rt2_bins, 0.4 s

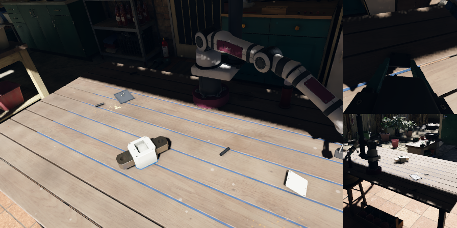R 79 579 28, -66 26 -71, 37 93 0, 53. Camera 872 454 650, -63 -51 -59, -54 83 -14

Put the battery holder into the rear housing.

0 127 128 137 128 128 128 117
